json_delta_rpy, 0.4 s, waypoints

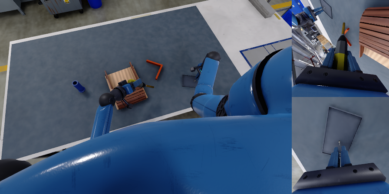R 439 -513 37, -1 0 -100, 100 6 -1, 11. L 450 -67 193, 50 -72 -47, 35 67 -66, 38. Base. Camera 85 -16 880, 35 -10 -93, -28 -96 0

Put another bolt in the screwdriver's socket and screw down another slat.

{"right": {"position": {"x": -2.0, "y": -1.0, "z": -6.0}, "rotation": {"roll": 0.0, "pitch": 0.1, "yaw": -6.0}}, "left": {"position": {"x": -0.6, "y": 0.6, "z": 1.3}, "rotation": {"roll": 0.0, "pitch": -0.1, "yaw": -0.2}, "grip": 0.30}, "base": {"forward": 0.0, "left": -0.4, "turn_left": 0.0}}
